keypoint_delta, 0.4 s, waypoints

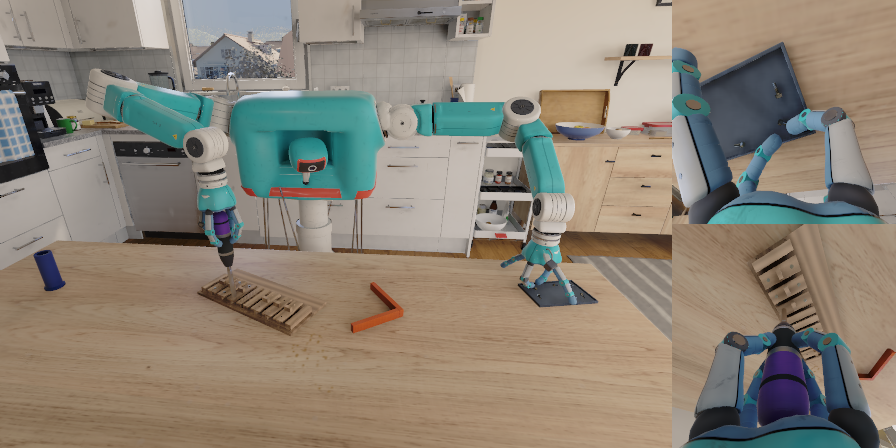R -266 358 753, 4 100 -4, 97 -5 -24, 29, tips 0 -21 123, 20 0 122, 0 21 122, -21 0 122. L 498 523 788, 0 100 0, -89 0 -45, 13, tips 0 13 111, 96 0 108, 0 -13 111, -96 0 109. Base. Camera 535, -1 40 92, 100 2 0

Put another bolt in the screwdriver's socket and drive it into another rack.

R443513536566495464535481473t501523487i470498481m501468479r530498482 L502511501505500502497500498t500500500i500500501m500500500r500500500 B500500500
